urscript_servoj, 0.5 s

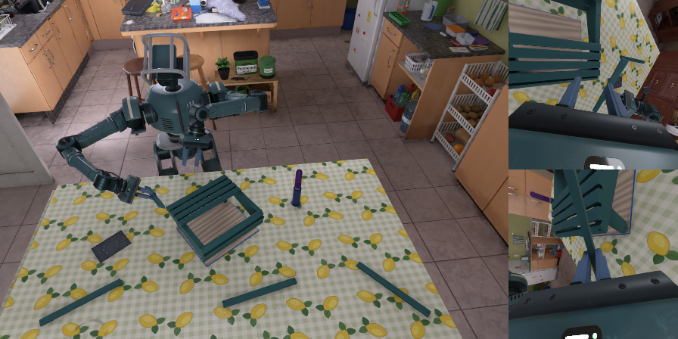R joints 79 68 -81 101 -48 58 -8, 465 -199 203, 10 80 -60, 48 -56 -67, 10. L joints 114 25 -86 96 -83 74 87, 492 -9 363, 38 -36 -85, 13 -89 44, 44. Torso joints 340. Base. Camera 1522 -50 1283, -69 21 -70, 31 95 -2
servoj([1.3734, 1.1944, -1.4150, 1.7703, -0.8386, 1.0198, -0.1312]) # right
rq_move(232) # right
servoj([1.9811, 0.4376, -1.4939, 1.6736, -1.4506, 1.2947, 1.5233]) # left
rq_move(152) # left
set_torso([0.340])
set_base([0.000, 0.000, 0.0000])

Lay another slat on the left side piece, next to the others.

servoj([1.3692, 1.0494, -1.3891, 1.8443, -0.7238, 0.7727, -0.1911]) # right
rq_move(255) # right
servoj([2.0169, 0.3526, -1.6169, 1.7839, -1.7953, 1.1332, 1.5741]) # left
set_torso([0.335])
